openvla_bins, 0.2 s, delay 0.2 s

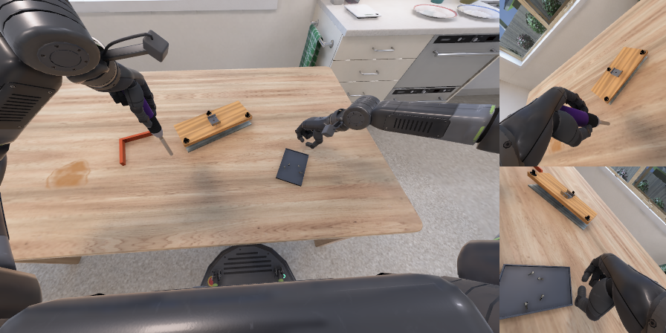R 209 -86 640, -5 60 80, -62 -65 45, 2, tips 17 35 106, 18 59 107, 6 43 74, -10 40 66, -22 39 60. L -241 -118 400, -5 60 80, 25 78 -57, 23, tips 16 -28 123, 23 -66 125, 7 -66 124, -10 -43 56, -22 -42 51. Base. Head -3 53. Camera 554, 1 -53 -85

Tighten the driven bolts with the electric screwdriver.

128 128 128 128 128 128 3 128 128 128 128 128 128 128 128 128 128 128 128 128 128 128 128 128 128 128 128 128 22 128 128 128 128 128 128 128 128 128 128 128 128 128 128 128 128 128 128 128 128
